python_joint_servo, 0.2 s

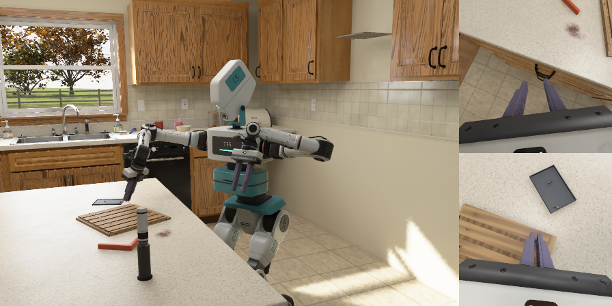R joints 106 41 -112 92 81 -93 -45, 525 -336 58, 8 -41 -91, -100 -7 -6, 6. L joints 103 69 -78 132 -93 93 62, 419 268 171, 42 0 -91, 0 -100 0, 40. Torso joints 226. Base. Camera 1758 1255 594, -78 -60 -16, -61 79 -1
right.servo_j([1.849, 0.717, -1.959, 1.605, 1.420, -1.625, -0.783])
right.gripper.move(0.006)
left.servo_j([1.804, 1.209, -1.368, 2.303, -1.618, 1.628, 1.082])
left.gripper.move(0.040)
torso.move(0.226)
base.move(0.000, 0.000, 0.000)

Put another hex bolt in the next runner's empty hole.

right.servo_j([1.861, 0.593, -1.996, 1.768, 1.294, -1.683, -0.718])
right.gripper.move(0.000)
left.servo_j([1.804, 1.209, -1.368, 2.303, -1.618, 1.627, 1.081])
